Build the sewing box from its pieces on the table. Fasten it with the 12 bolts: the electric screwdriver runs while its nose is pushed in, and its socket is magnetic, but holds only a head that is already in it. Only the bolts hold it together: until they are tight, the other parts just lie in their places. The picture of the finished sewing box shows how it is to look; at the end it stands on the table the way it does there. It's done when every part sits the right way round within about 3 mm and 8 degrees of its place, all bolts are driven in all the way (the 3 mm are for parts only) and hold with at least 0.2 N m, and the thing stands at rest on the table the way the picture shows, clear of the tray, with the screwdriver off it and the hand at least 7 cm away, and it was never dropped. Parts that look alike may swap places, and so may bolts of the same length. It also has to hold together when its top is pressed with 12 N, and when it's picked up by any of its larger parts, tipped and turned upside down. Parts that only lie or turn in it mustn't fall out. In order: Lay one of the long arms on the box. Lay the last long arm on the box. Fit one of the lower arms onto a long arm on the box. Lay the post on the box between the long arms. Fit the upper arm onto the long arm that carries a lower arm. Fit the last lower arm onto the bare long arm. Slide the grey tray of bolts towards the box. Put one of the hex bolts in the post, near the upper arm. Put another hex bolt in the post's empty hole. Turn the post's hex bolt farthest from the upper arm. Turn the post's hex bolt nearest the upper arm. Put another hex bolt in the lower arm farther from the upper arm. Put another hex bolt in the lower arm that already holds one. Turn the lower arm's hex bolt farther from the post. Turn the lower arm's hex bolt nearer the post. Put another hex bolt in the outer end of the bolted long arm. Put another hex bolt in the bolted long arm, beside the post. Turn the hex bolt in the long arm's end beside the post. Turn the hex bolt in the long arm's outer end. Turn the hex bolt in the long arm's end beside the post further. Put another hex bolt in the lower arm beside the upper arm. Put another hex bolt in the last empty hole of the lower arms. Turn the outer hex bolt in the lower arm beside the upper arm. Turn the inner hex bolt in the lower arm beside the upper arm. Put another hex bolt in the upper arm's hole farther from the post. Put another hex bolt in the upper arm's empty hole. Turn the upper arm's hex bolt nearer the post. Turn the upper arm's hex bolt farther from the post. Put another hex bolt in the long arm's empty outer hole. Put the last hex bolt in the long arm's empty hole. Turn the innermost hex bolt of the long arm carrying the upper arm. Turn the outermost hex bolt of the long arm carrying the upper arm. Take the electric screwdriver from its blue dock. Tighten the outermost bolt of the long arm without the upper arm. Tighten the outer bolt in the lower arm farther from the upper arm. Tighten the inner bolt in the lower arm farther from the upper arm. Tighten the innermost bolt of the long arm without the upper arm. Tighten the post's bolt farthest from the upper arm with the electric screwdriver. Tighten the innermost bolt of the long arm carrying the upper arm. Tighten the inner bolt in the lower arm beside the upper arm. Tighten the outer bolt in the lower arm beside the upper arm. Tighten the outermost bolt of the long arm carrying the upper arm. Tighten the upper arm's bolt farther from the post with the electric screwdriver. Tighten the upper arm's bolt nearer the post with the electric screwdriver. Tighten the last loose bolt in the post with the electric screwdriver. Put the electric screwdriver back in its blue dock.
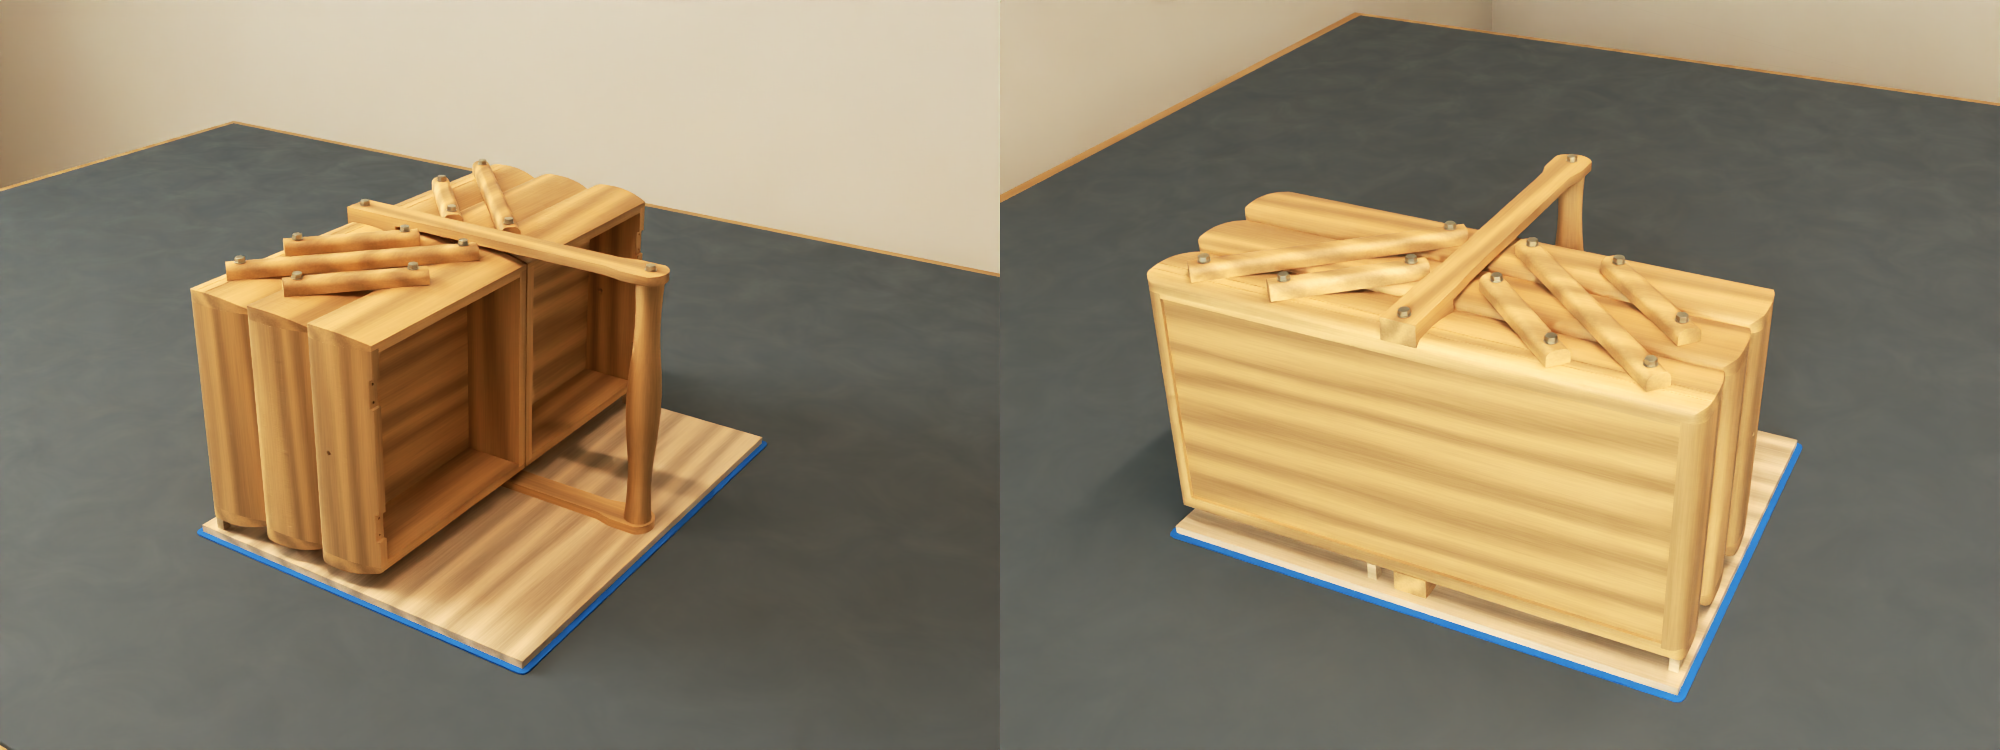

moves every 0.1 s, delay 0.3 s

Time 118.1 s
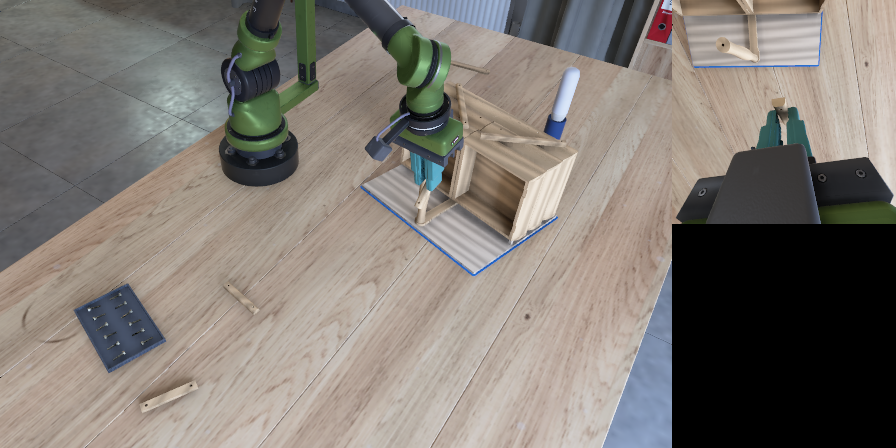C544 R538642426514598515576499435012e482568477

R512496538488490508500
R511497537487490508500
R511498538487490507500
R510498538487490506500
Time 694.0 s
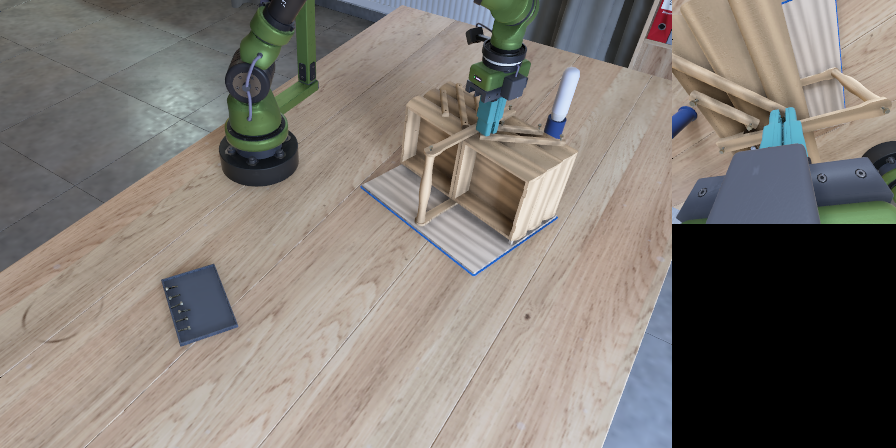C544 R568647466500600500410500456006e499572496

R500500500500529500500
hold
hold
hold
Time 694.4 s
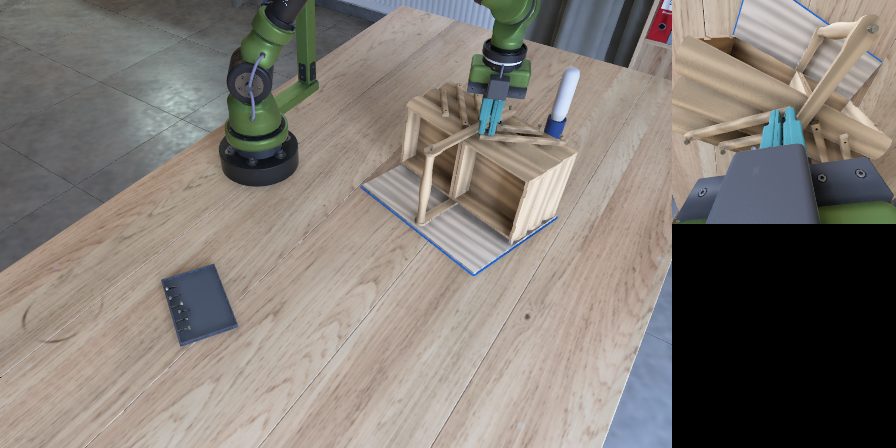C544 R568647466500600500404500527006e500572499

hold
hold
hold
R500500500500500499515
R500500500500500499514
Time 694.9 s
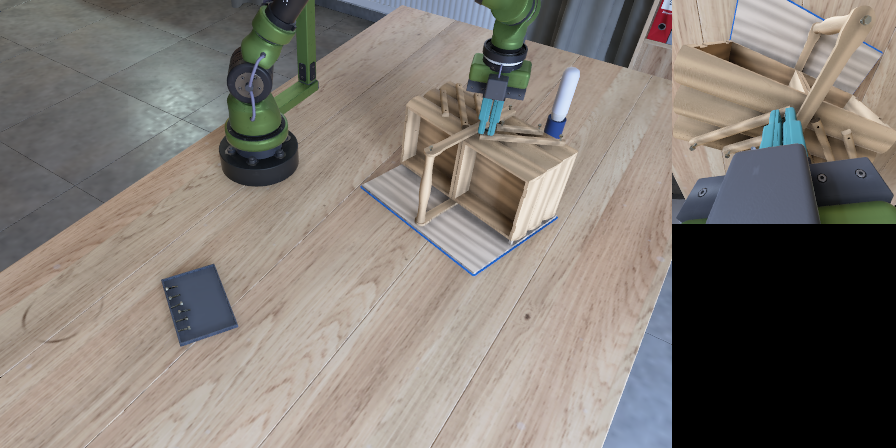C544 R568647466499600500405499530006e500573500

R500500500500500500500
hold
hold
hold
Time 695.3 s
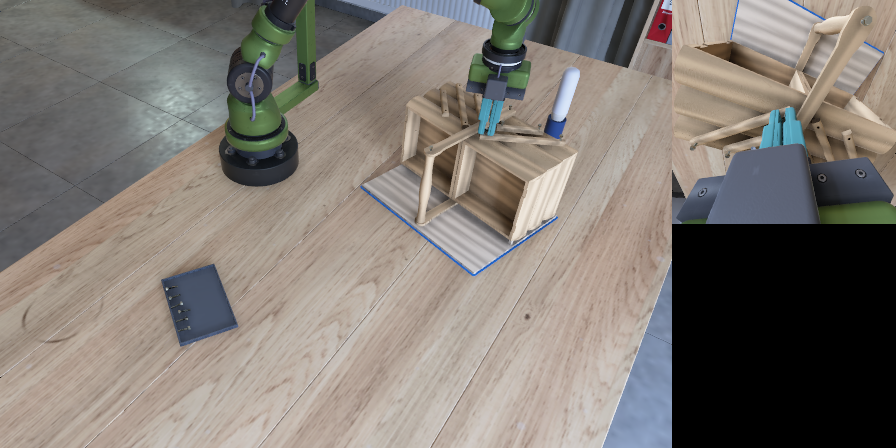C544 R568647466500600500405500530006e500572500

hold
hold
hold
hold
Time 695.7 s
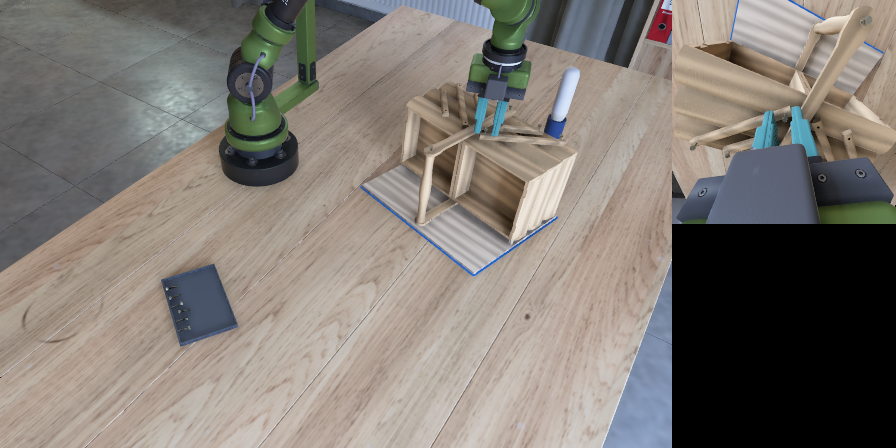C544 R568647466500600500405500530020e500573500

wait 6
R500500500500500500480
hold
hold
hold
hold
hold
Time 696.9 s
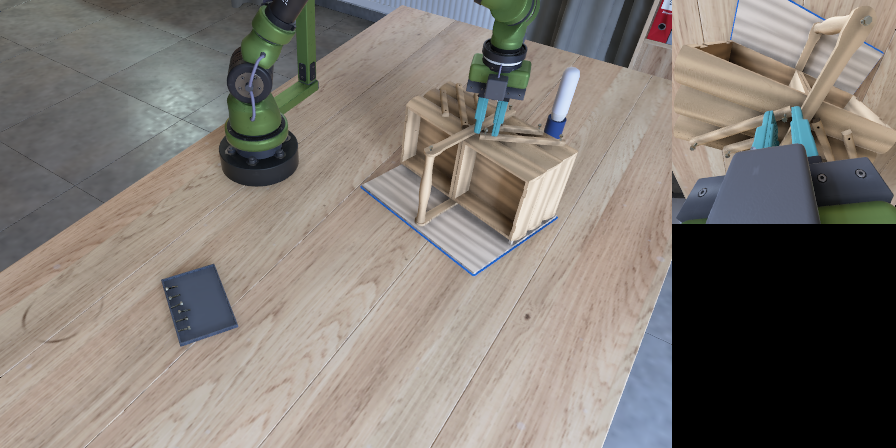C544 R568647466500600500405500530020e500573500

hold
hold
hold
hold
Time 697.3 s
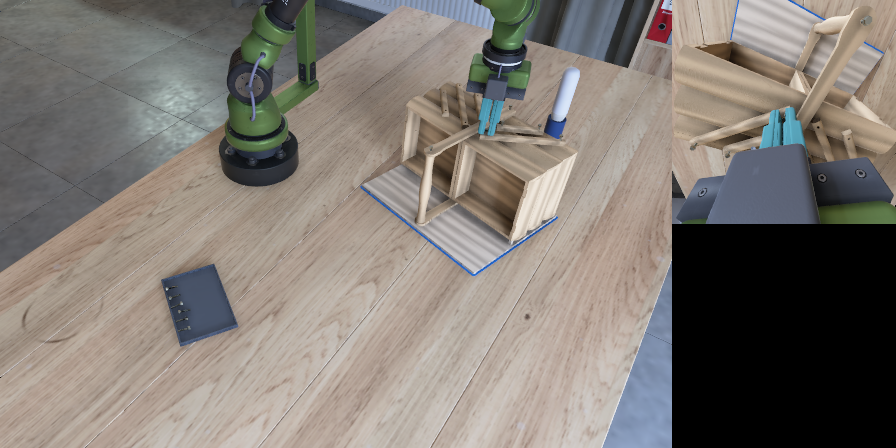C544 R568647466500600500405500530006e500573500

hold
hold
hold
hold
hold
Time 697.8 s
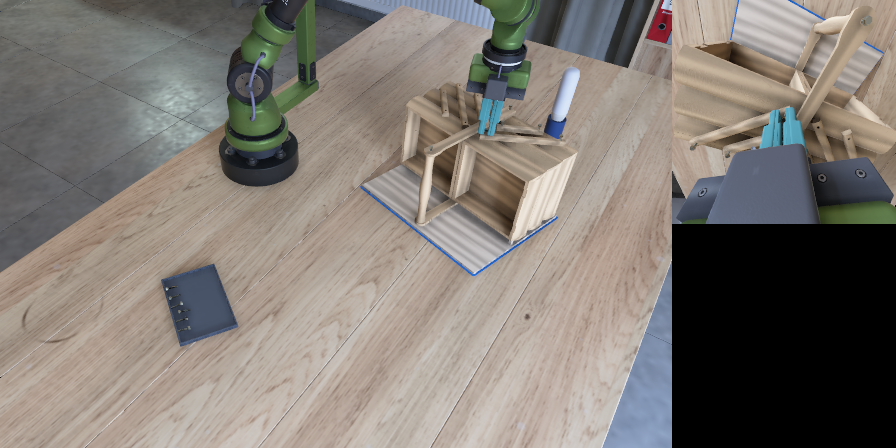C544 R568647466500600500405500530006e500573500

R500501500
R500502500
R500503500
hold
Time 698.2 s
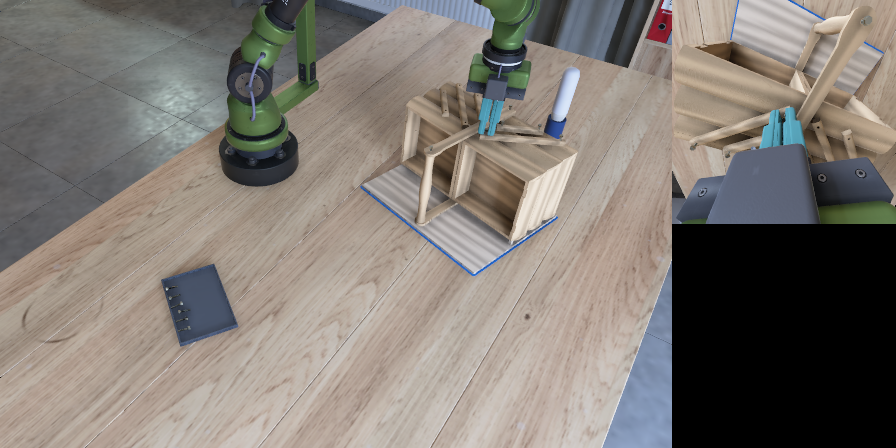C544 R568647466500600500405500530006e500573500

hold
hold
R499502500
hold
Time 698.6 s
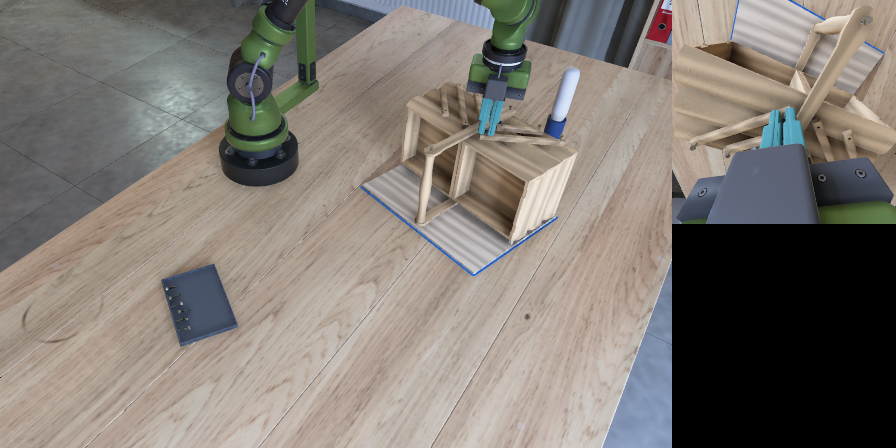C544 R568647466500600500405500530006e500573500

R500502501
hold
R501503501
hold
R501502500
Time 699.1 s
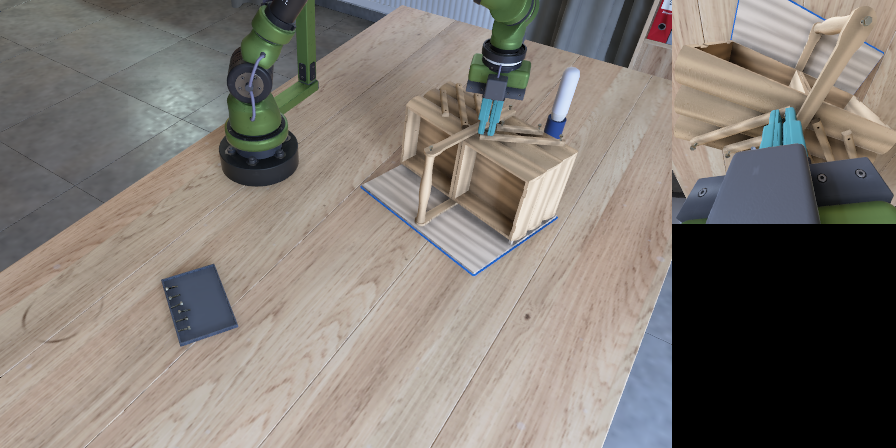C544 R568647466500600500405500530006e500572500

R501502499
R500503499
R498502499
R498502499
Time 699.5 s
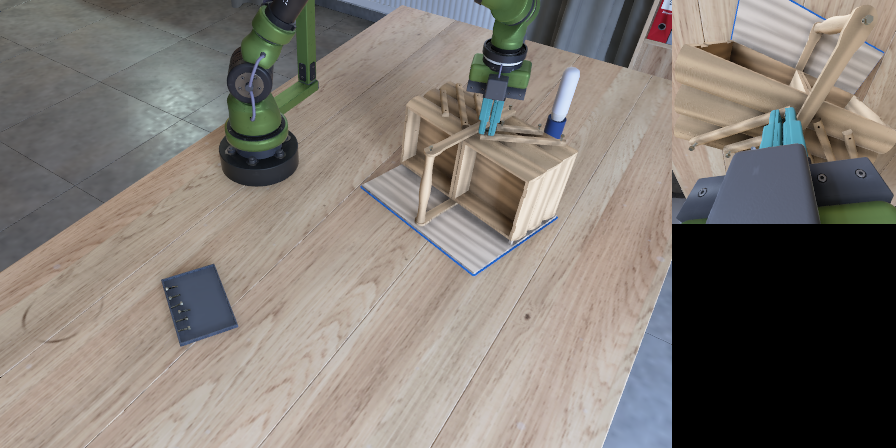C544 R569647466500600500405500530006e500573500

R500502499
R500503499
hold
R500503500
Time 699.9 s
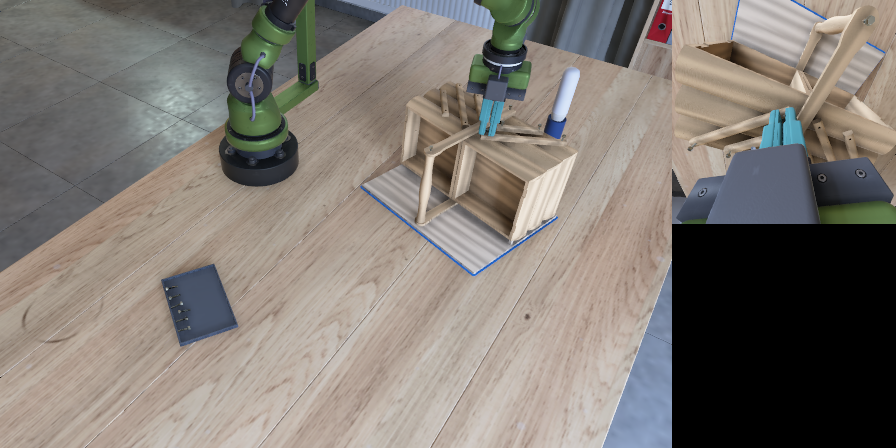C544 R569647466501600500405501530006e500573499

hold
hold
R500502500
hold
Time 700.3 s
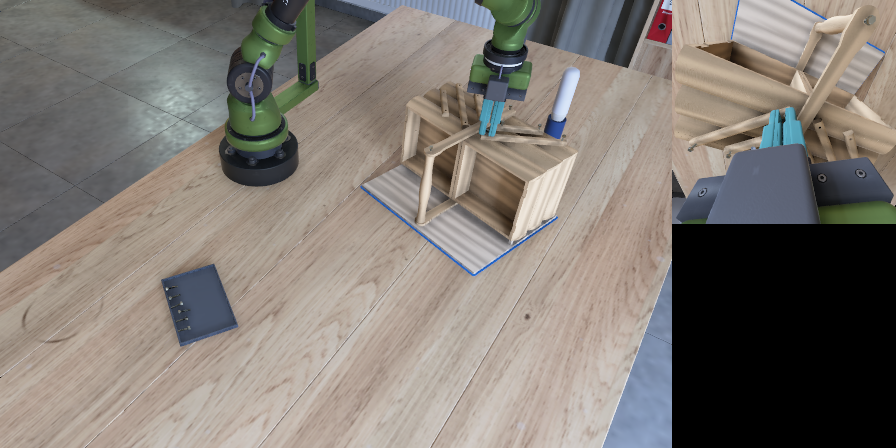C544 R569647466500600500405500530006e501573499

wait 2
R501503500
R500503500
R498502499
R497502499
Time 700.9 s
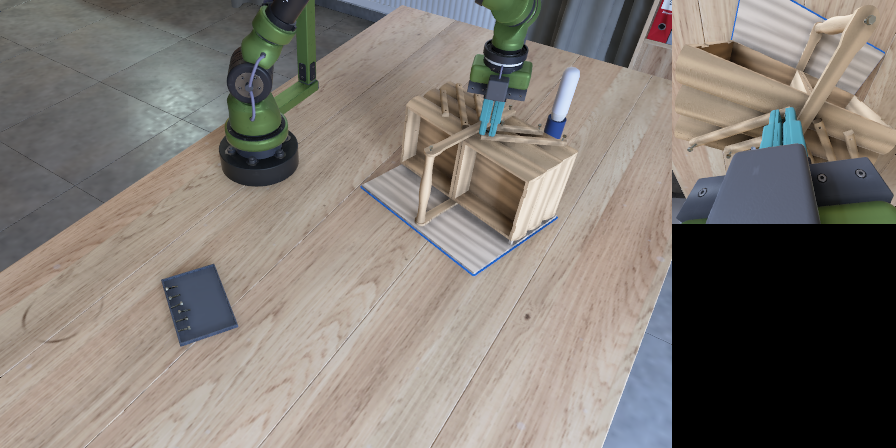C544 R569647466500600500405500530006e501573500

hold
R497503498500500501500
R496503498
R496502499
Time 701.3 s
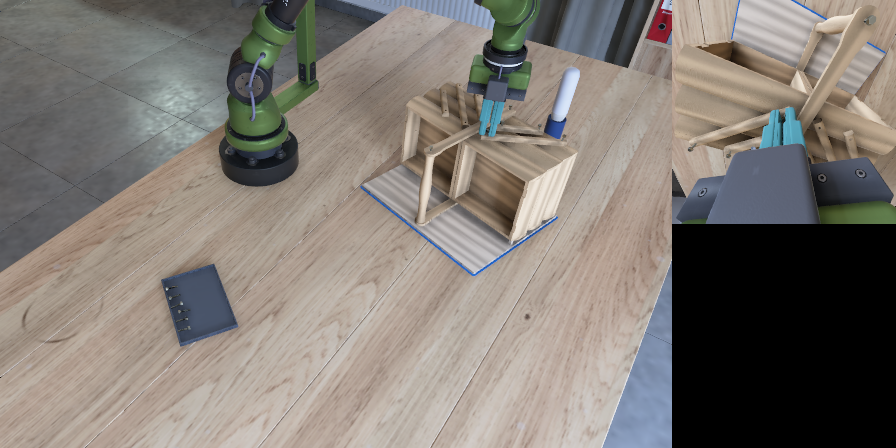C544 R569647466501600500405501530006e500573499

R499502498
R501502498
hold
hold
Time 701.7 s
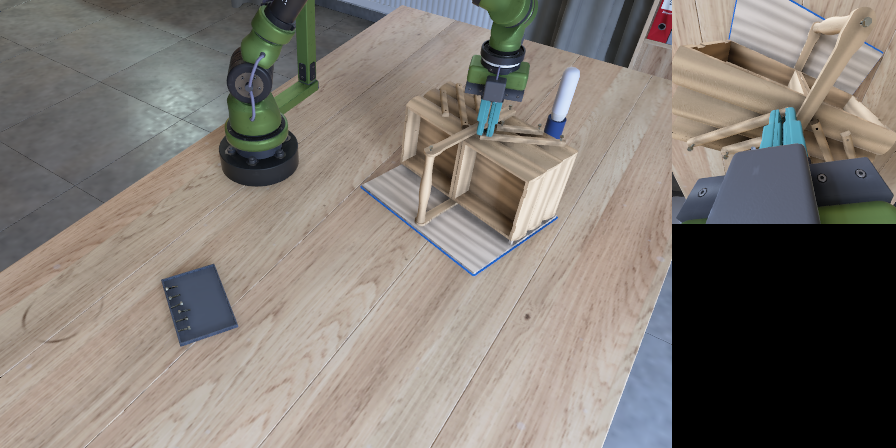C544 R568647466500600501405500530006e500572499

R500502499
hold
R500502500
hold
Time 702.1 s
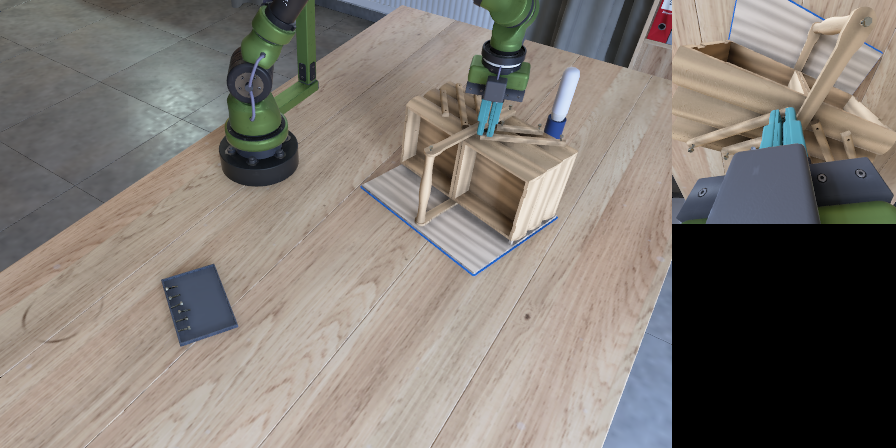C544 R568647466500600501405499530006e500573499

hold
hold
hold
R499502501
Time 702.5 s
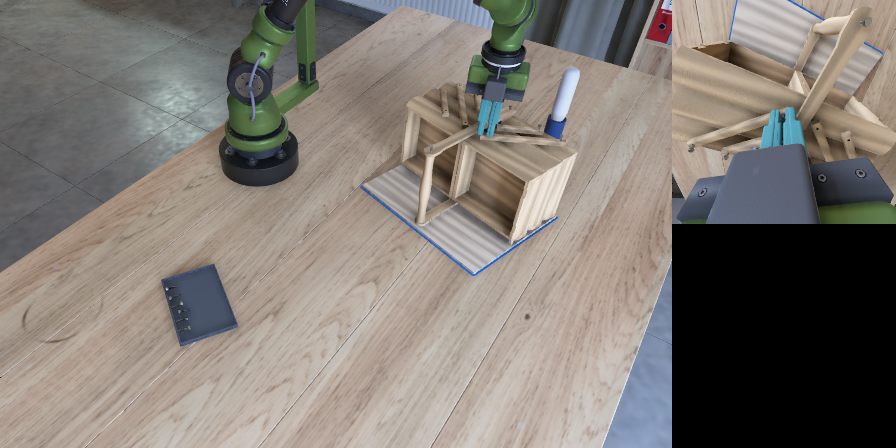C544 R568647466500600501405500530006e500573499

R500502502
R501502502
R502502503
hold
R503502504
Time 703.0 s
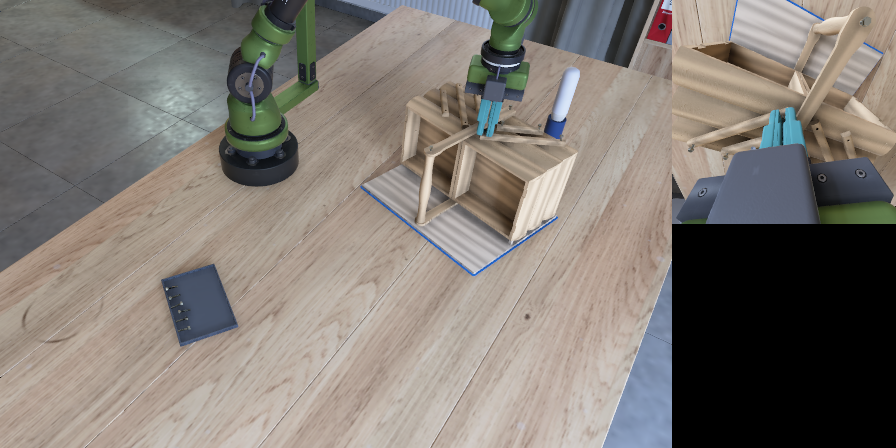C544 R568647466500600500405500530006e500572500

R504502504
R504502505
R503502504
hold
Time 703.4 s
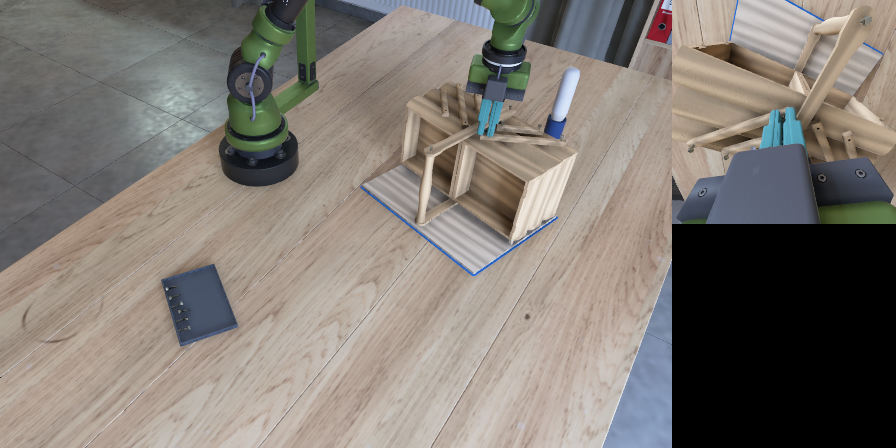C544 R568647466499600499405500530006e500573500

R502502503
R501503502
hold
R500502501
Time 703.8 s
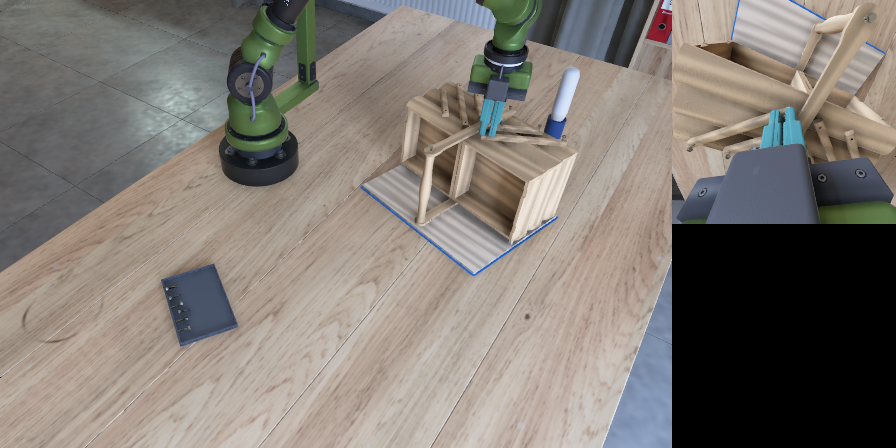C544 R569647466499600499405500530006e501573500

R499502500
hold
hold
R501502500
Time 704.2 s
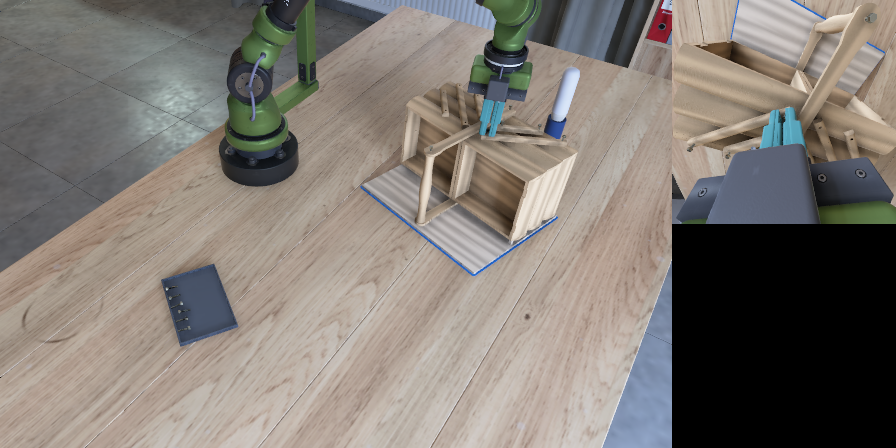C544 R569647466500600500405500530006e501573500

R501502499
R500502498
hold
R500502497
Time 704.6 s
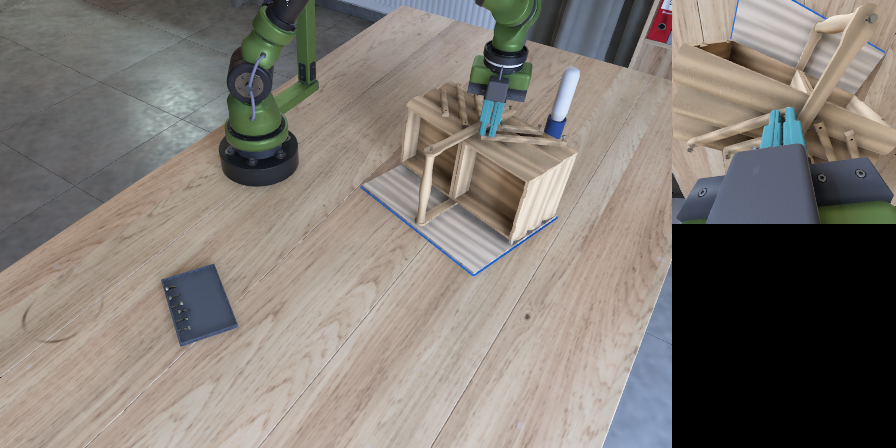C544 R569647466500600500405500530006e501573499

R500502496
R499502495
R498502494
R497502494
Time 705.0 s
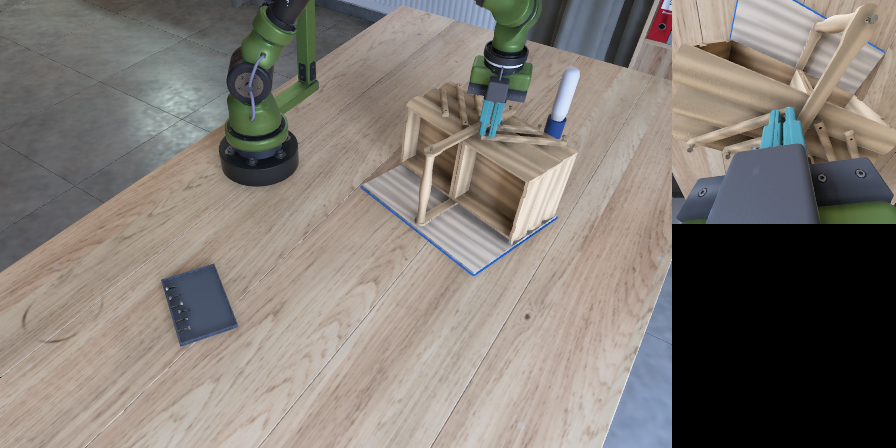C544 R569647466500600501405499530006e501573499

R500500500500500500500
hold
hold
hold
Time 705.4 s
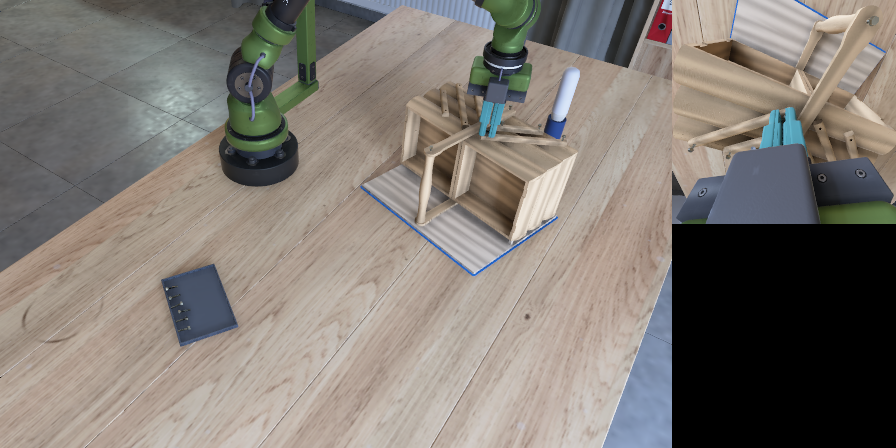C544 R569647465501600502404500529006e501573499

hold
hold
hold
hold
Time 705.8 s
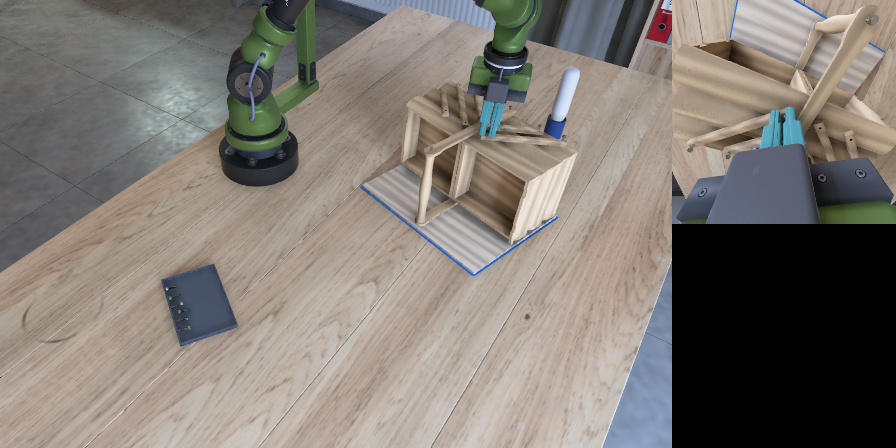C544 R569647466500600502404500529006e501573499

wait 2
R500500501499500500500
R499499501
R499499501499500500500
R499499500
hold
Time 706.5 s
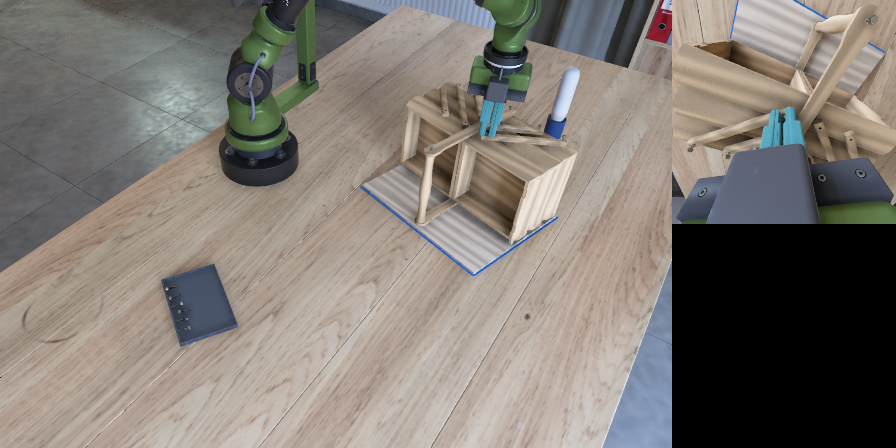C544 R569647466500600501404500530006e501573499

hold
R500499499500500500514
hold
R500500500
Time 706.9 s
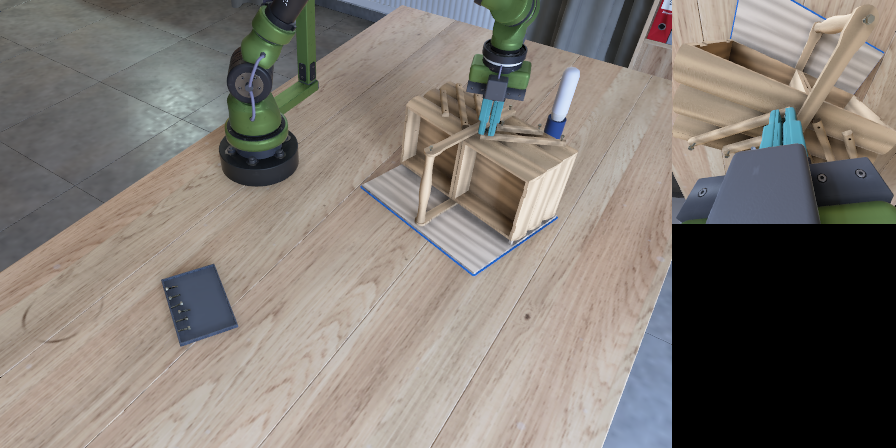C544 R568647466500600500404500530006e500573500

hold
R500500500500497500500
R499500500500478500500
R499500500500457500500
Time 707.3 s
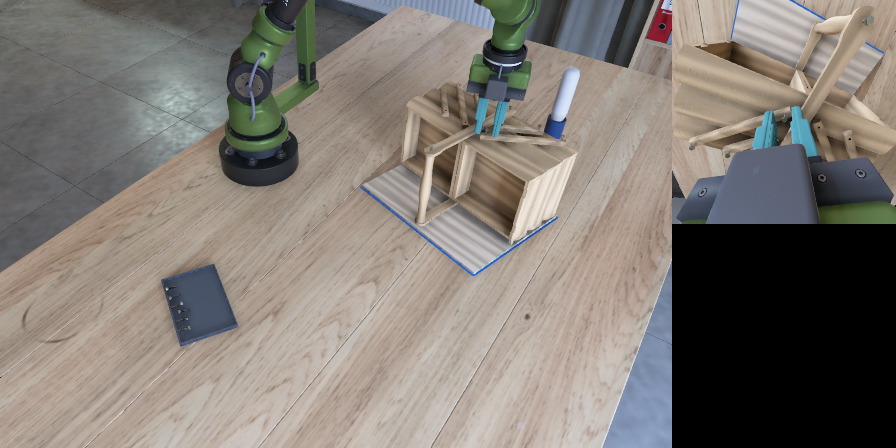C544 R568647466500600500404500530020e500573499

R500500500500447500500
R500499500500445500500
R500499500500444500500
R500500500499444500500
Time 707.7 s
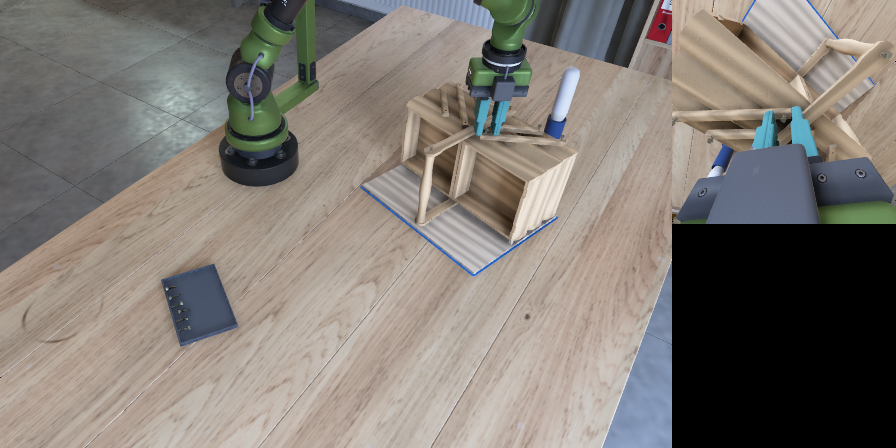C544 R568647466500600501401500488020e499572498

R500501500499445500500
R500501500500445501500
R500500500500445501500
R500500501500445500500
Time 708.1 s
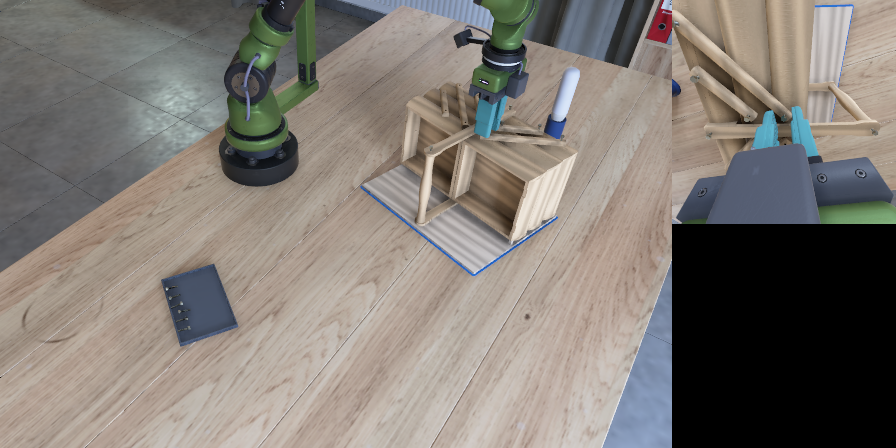C544 R568647466500600500441500419020e498571494

R500500501500444500500
R500500500500444500500
R501499499500445500500
R500500499500445500500
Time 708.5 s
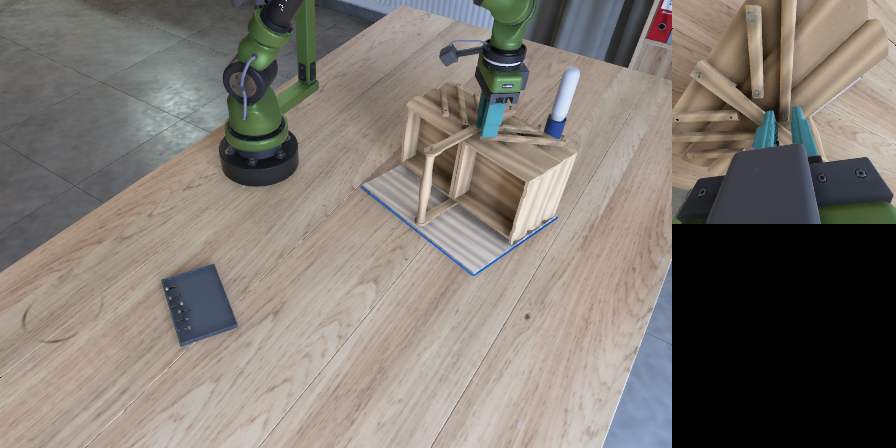C544 R568647466500600500518500402020e497571491

R500500500500445500500
R500501500500445500500
R500500500499445500500
R500500500499448500500
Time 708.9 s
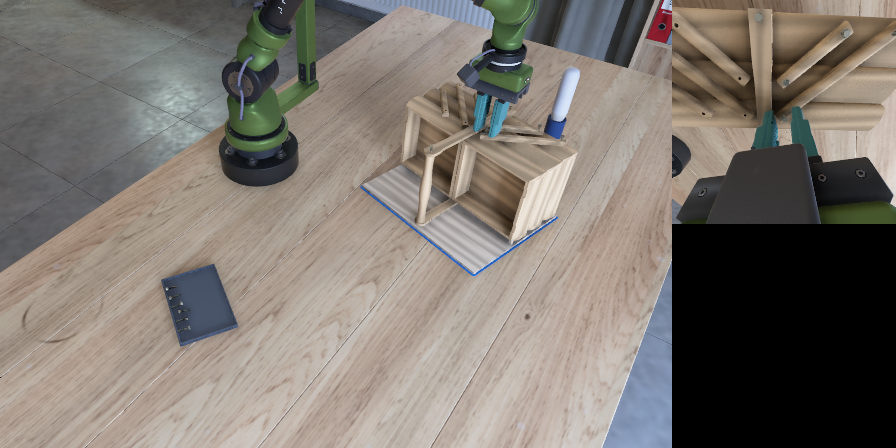C544 R568647466500600500584500446020e496571488

R500500500500467500500
R500500500500488500500
hold
hold
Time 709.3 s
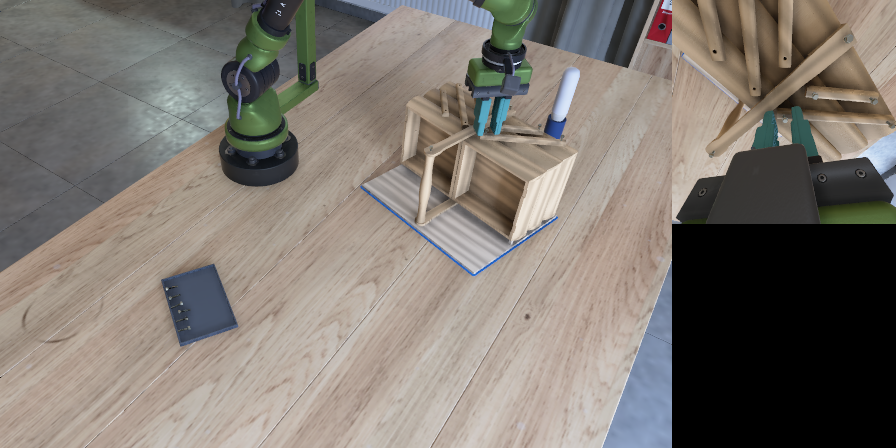C544 R568647466500600500598500519020e495571485

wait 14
R500501500
R501501499500500501480
hold
R500501500
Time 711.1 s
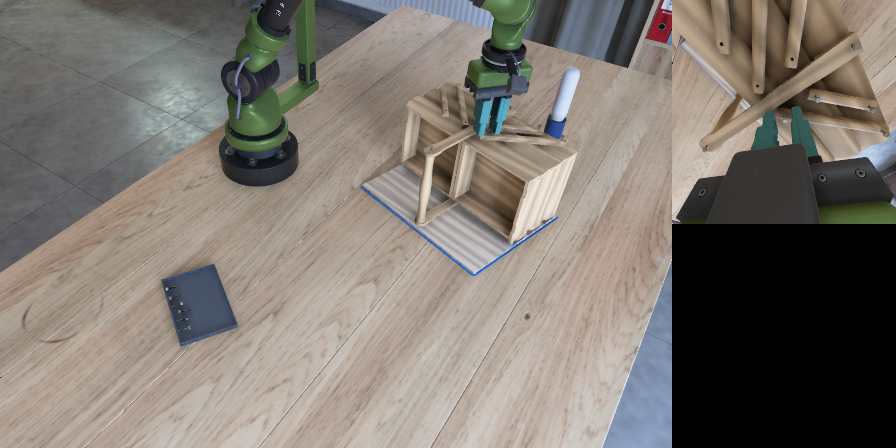C544 R568647466500600500597500523020e495571484

hold
hold
hold
R500500500500506499500
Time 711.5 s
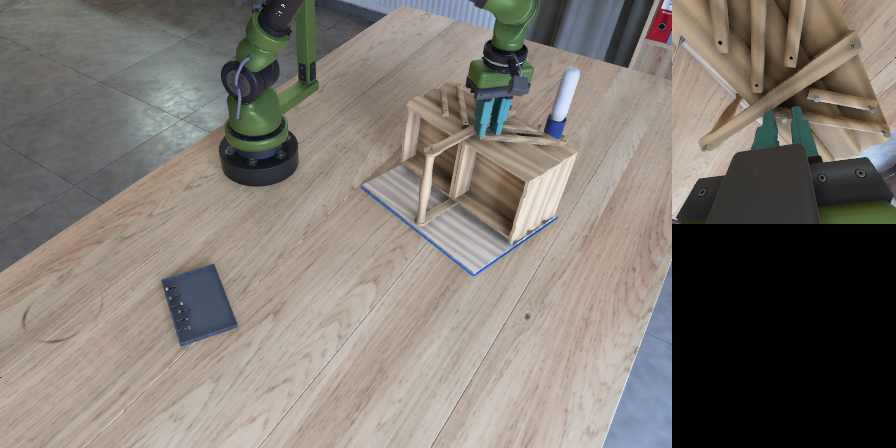C544 R569647466500600500597501523019e495572484

R500500500500525499500
R500501500500543500500e503500509
R500501500500550500500
R500501501500551500500
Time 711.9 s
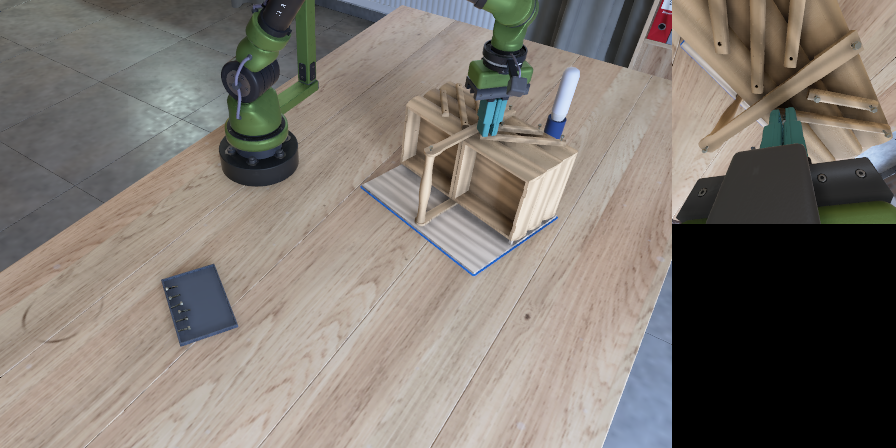C544 R569647466500600500598500520006e495572484

R500501501501552500500
R500501501501552500500
R500501500500552500500
R500501500500551500500
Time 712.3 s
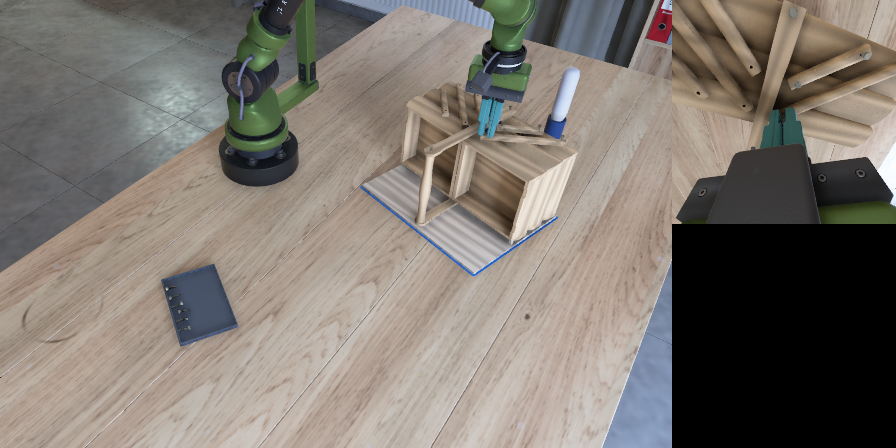C544 R568647465500600500588500453006e496571488

R500501500500551500500
R500501500500552500500
R500501500500552500500
R500501500500552500500
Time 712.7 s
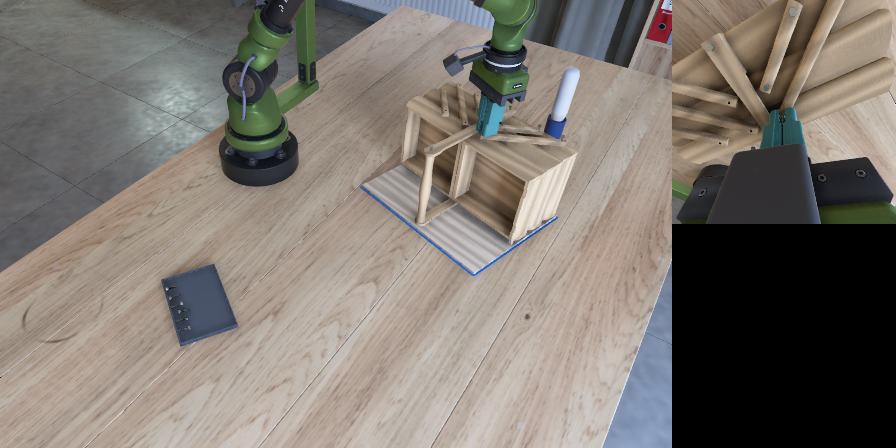C544 R568647466500600500532500405006e497571490

R500501500500552500500
R500501500500552499500
R500501500500551499500
R500501500500551500500
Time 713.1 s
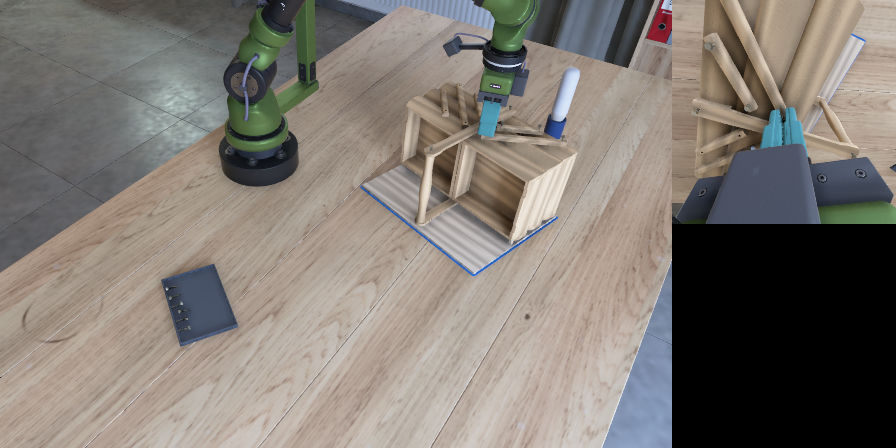C544 R568647466500600500457500410006e498572493

R500501500500552500500
R500501500500552500500e505503511
R500501500500552500500
R500501500500551500500
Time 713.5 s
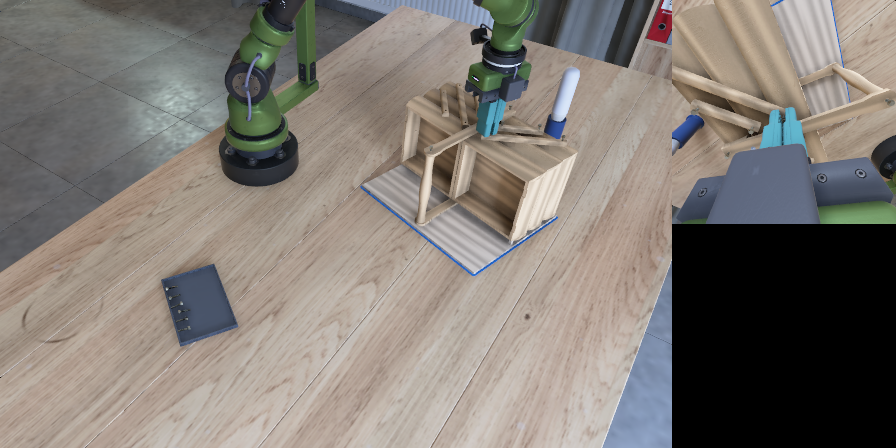C544 R568647466500600500407500464006e499572496

R500501500500551500500
R500501500500552500500
R500501500500552500500
R500501500500552499500
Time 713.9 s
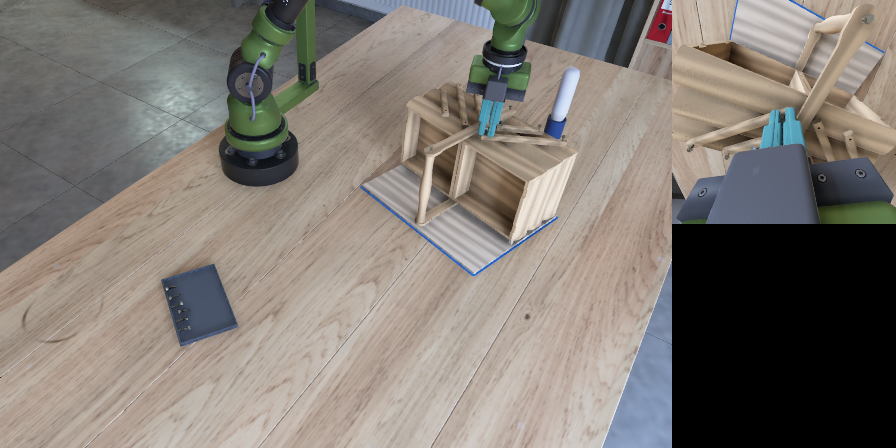C544 R568647466500600500408500539006e501573500

R500501500500552500500
R500501500500551500500
R500500500500551500500
R499500500500546500514
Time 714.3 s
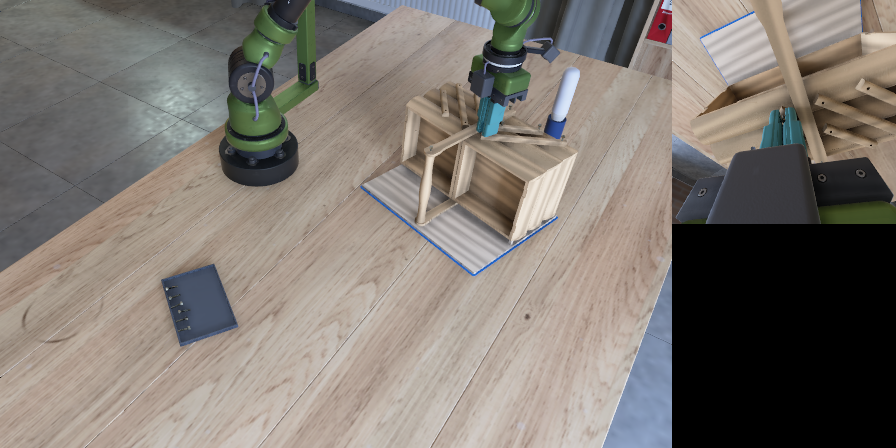C544 R569647466500600500461500592006e502574504

R499500500500527500500
R500501500
hold
R500500500500493500500
